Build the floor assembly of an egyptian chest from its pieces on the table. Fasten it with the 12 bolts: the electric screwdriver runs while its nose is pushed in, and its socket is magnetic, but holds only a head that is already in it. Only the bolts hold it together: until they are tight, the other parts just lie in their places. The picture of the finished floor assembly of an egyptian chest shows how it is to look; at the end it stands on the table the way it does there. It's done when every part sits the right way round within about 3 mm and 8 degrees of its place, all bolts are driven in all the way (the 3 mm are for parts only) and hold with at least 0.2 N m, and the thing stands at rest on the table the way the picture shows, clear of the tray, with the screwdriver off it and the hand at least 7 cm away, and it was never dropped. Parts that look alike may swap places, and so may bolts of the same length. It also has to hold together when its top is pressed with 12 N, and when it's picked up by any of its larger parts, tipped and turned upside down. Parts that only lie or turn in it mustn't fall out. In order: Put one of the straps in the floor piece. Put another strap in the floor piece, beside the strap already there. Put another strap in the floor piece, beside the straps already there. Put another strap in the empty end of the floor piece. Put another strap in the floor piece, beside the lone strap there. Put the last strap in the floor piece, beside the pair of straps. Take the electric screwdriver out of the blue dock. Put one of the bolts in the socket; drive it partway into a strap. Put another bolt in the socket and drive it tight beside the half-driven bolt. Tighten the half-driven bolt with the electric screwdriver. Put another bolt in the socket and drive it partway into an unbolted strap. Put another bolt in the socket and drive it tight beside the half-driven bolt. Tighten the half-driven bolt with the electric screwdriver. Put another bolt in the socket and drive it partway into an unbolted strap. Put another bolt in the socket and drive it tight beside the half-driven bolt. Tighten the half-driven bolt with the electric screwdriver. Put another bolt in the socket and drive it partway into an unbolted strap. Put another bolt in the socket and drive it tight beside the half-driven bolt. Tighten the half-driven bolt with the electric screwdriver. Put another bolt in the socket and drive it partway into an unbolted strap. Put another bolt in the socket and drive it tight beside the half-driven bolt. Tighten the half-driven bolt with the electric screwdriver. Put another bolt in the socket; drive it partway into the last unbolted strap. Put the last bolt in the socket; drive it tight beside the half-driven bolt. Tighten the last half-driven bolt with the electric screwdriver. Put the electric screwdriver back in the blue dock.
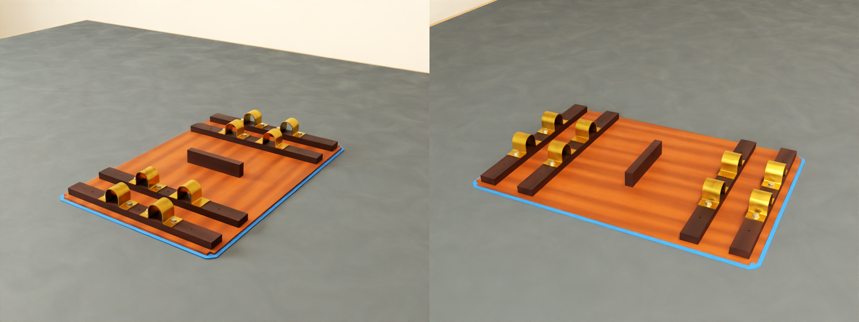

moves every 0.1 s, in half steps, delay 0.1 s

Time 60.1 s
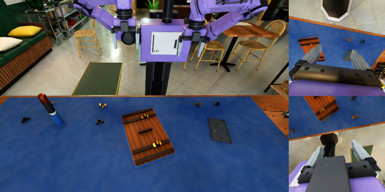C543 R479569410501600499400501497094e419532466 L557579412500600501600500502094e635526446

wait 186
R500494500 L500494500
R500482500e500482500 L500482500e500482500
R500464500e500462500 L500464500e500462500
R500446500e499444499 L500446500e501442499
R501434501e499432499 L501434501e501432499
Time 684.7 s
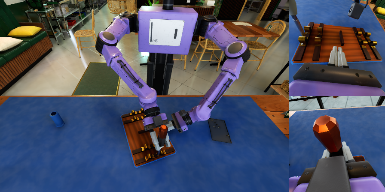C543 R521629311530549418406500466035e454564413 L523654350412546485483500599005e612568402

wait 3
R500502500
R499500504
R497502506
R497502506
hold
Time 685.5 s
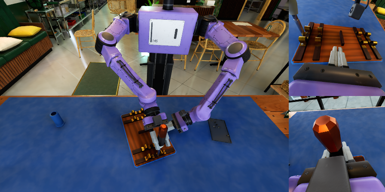C543 R521629312530548418406500466035e453565413 L523655350412546485483500599005e612568402

R500504506
hold
hold
hold
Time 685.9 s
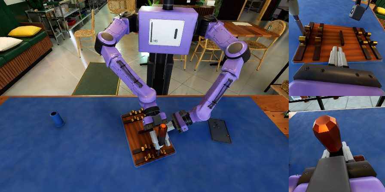C543 R521629312530547417406499466035e453565413 L523655350412546485483500599005e612568402

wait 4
R500502500
R501502496
R503502494
R503502494
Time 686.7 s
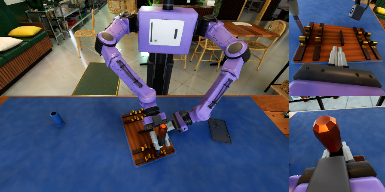C543 R521629312530549418406500466035e454565413 L523655350412546485483500599005e612568402

hold
R503500494
hold
hold
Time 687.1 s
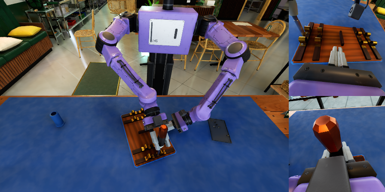C543 R521629312530549418406499466035e454564413 L523654350412546485483500599005e612568402

R501500496
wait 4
R500500497
R499500501
R497502503 L500502500
R497504503 L499506499
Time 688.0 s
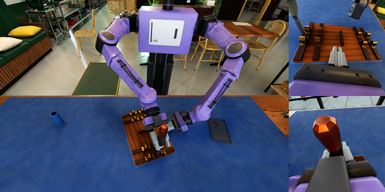C543 R521629312530549418406499466035e454565413 L523654350412546485483500599005e612568402

R499508501 L499508499
R499510501 L497510500
R499512501 L499510501
L500510500
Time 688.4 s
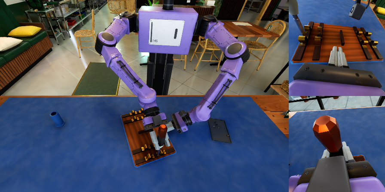C543 R521630312530548418406500466035e453566413 L523656350412546485483500599005e611570402

hold
R500508500 L501506499
L500506500
L500506500
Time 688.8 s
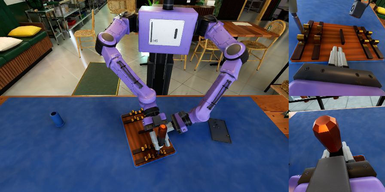C543 R521630312530548417406500466035e453566413 L523657350412546485483500599005e611570402

L500506500
L500508500
hold
hold
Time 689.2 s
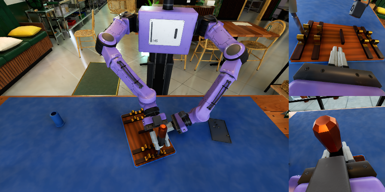C543 R521630312530548417406499466035e453566413 L523657350412545485483501599005e611571402

hold
hold
hold
hold
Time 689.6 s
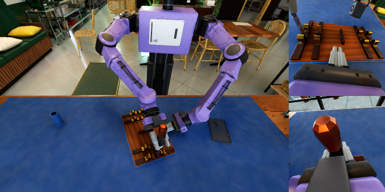C543 R521630312530548417406499466035e453566413 L523657350412545485483501599005e611571402

hold
L500508500
R500508500
hold
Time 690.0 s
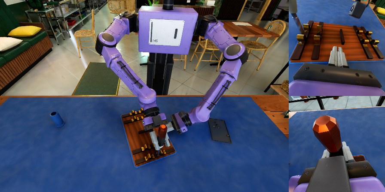C543 R521630312530548417406499466035e453566413 L523657350412545485483501599005e611571402

hold
hold
hold
R499508499
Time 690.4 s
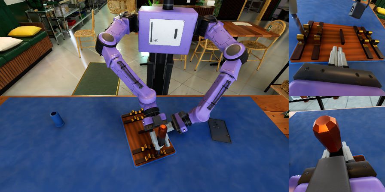C543 R521630312530548417406499466035e454566413 L523657350412545485483501599005e611571402

hold
hold
R499508499
hold
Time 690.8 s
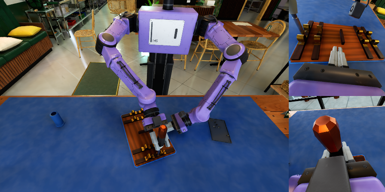C543 R521630312531548418406500465035e454566413 L523657350412545485483501599005e611571402

hold
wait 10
R501502499
R500496500
R500488500
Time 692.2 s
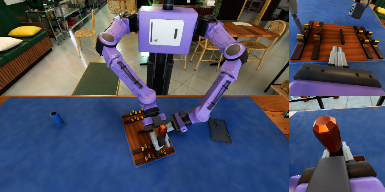C543 R521630312530548418406499466035e454566413 L523657350412545485483501599005e611571402

R500482500
R501474499
R503464500
R507466501e494484500
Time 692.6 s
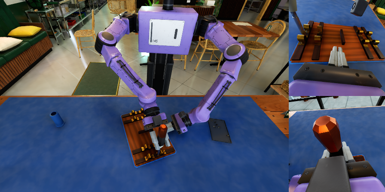C543 R521628312530549418406500466035e453562413 L523657349412545485483500599005e611571402

R514472503
R525484506
R535494510
R537502512
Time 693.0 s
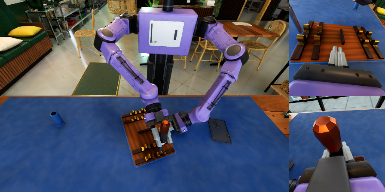C543 R523624313530548418406500466035e454561413 L523657350412545485483500599005e612571402

R530504510
R518502504
R507502501
hold
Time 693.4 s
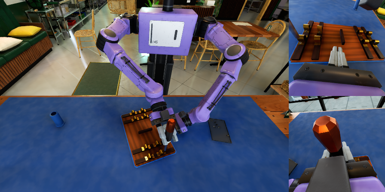C543 R528624315530548418406500466035e456561412 L523657350412545485483500599005e612571402

hold
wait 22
R500502500
R500508500503500500500
R501512501504500501500
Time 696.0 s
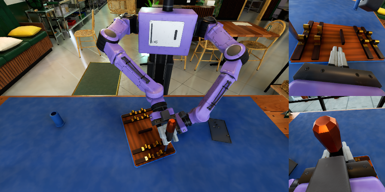C543 R528625315530548418406500466035e457562412 L523657350412545485483500599005e612571402

R501512501
R500510500
R500510500
R500510500
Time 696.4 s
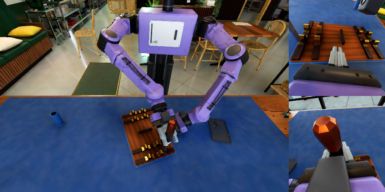C543 R528627315530550419406500466035e458562412 L523657350412545485483500599005e612571402

R500508500
R500508500
R500506500
R500506500
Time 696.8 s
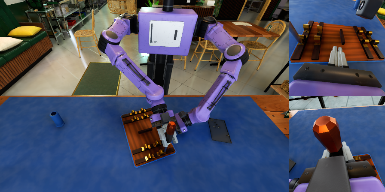C543 R529628315530550419406500466035e458563412 L523657350412545485483500599005e612571402

R499506499
hold
R500504500
hold
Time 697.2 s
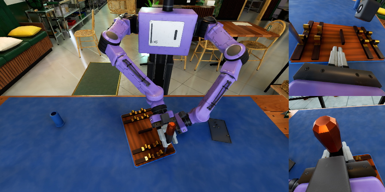C543 R529629315530550419406500465035e458564412 L523657350412545485483500599005e612571402

hold
hold
hold
hold
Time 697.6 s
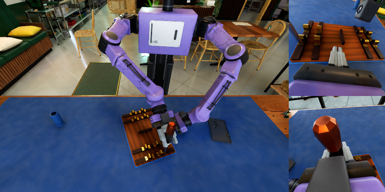C543 R529629315530550418406499466035e458564412 L523657350412545485483501599005e612571402

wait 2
R499506499
R499508499
R500510500
R500512500
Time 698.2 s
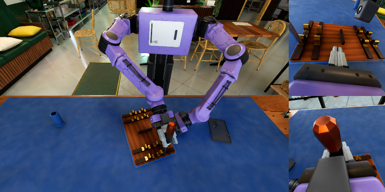C543 R529629315530550418406500466035e458564412 L523657350412545485483501599005e612571402

R499514501
hold
R499514501
hold
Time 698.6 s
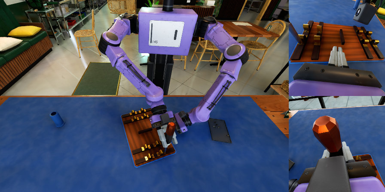C543 R528630315530549418406499466035e458565412 L523657350412545485483501599005e612571402

R501512499
R500510500
hold
hold
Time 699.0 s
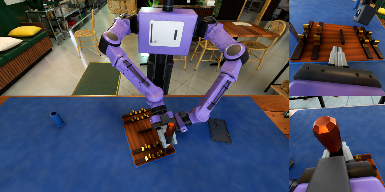C543 R528630315530550418406499465034e458565412 L523657350412545485483501599005e612571402

hold
R501510499
hold
hold
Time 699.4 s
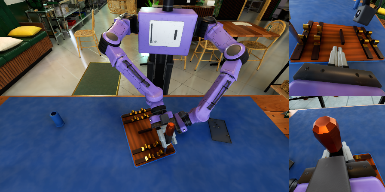C543 R528630315530550419406499465035e458565412 L523657350412545485483501599005e612571402

hold
hold
hold
R501510499
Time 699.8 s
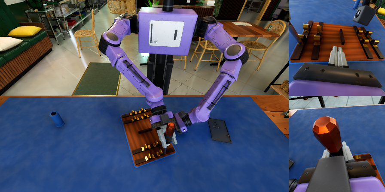C543 R528630315530550419406499466035e458565412 L523657350412545485483501599005e612571402

hold
hold
hold
hold
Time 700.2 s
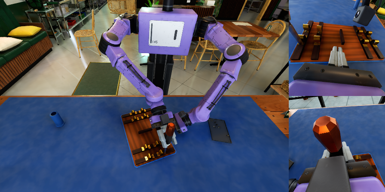C543 R528631315530550419406499465035e458565412 L523657350412545485483501599005e612571402

hold
R501508499
hold
hold
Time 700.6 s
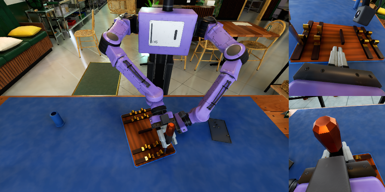C543 R528631315529550419406499466035e458565412 L523657350412545485483501599005e612571402

hold
hold
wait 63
R501504499
R501500499
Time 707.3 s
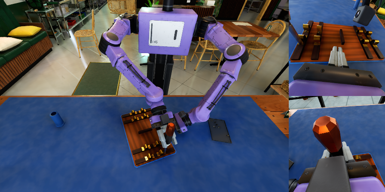C543 R528631315529550419406499466035e458565412 L523657350412545485483501599005e612571402

R501492499
R501484499
R501470499
R503452497
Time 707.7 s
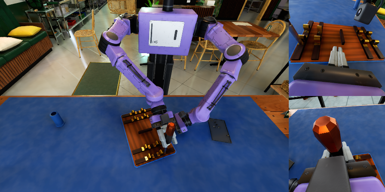C543 R528630315529550419406499466035e458563412 L523657349412545485483500599005e612571402

R501440499e490464501
R501430499
R500424506 L504498501
R501424518 L510486501
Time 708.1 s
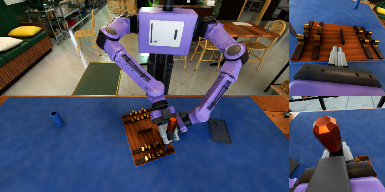C543 R529619315530550419406500466035e456555412 L523657350412545485483500599005e611571402

R501432544500504500500 L521468504500500497500
R501444569500508500500 L530450507499502496505
R505460599500510500500e467456518 L545448509493504490500
R507474616500512500500 L558456510485508481500
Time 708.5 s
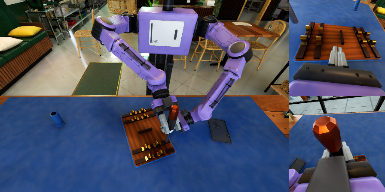C543 R529608322528550418405500468035e451546415 L527652350413547485484501599009e617563403

R512484629500514500500 L576472509475514469500
R514488634500514500500 L592486505466520454500
R516490633501514501500e504460510 L606496505461528443500
R514490626501512501500 L615500505458534437500
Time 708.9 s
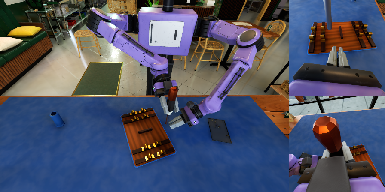C543 R530605344522550416403500475035e449539417 L540647351422560484493518598009e621549405

R510492605500512500500 L620504505460538436500
R506492578 L623506502462540433500
R504496550500506500500 L624506501467542432500
L623504500469546432500
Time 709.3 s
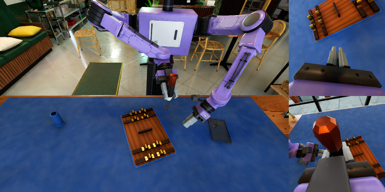C543 R532604361517550415402500481035e451534418 L561647352445581482525537590009e617534407

L624504501475548432500
L624504501479550431500
L626504502484550429500
L624502501486552429500
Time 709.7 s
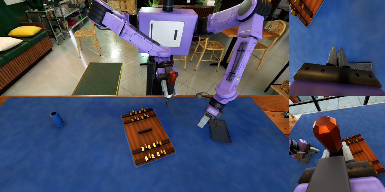C543 R532604363516550415402500482035e452533418 L582648353474595480562532572009e605524409

L616502504492548435500
L603506502496544442500
L576518501499532456500
L548530500500520472500
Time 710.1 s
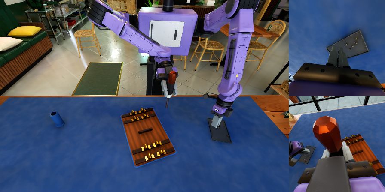C543 R532604363516550415402500482035e452533418 L601649353504598479586508550009e592523409

L523536500
L508532500499504493500
L501522501
hold
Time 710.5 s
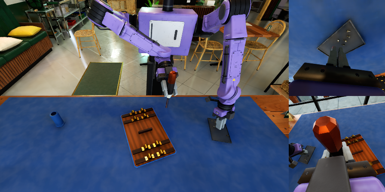C543 R532604363516550415402500482035e452533418 L605654353511597478589500545009e589527407

hold
hold
hold
hold
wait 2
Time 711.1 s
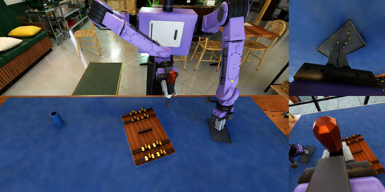C543 R532604363516550415402500482035e452533418 L605655353512597478589500545009e589528407

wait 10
L500500500500496500500
L501500501500484500500
L503500503500474500500
L500502506500468500500
L496502510500470500500
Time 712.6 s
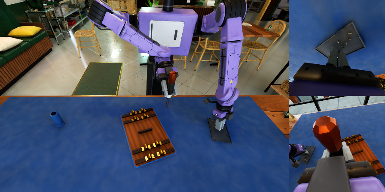C543 R532604363516550415402500482035e452533418 L605655354514597479583500555009e585529407

L494506508500478500500
L496508507
L499510504
L500508503
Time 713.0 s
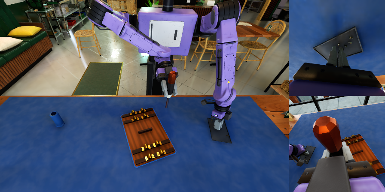C543 R532604363516550415402500482035e452533418 L605656355516597481578500563009e582530407

L500508503
L500506503
hold
L500502500
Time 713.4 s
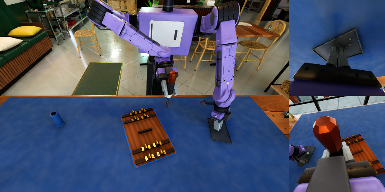C543 R532604363516550415402500482035e452533418 L605658355516597481578499563009e582531406

L500500500500500500497
hold
L500500500500500500505
hold
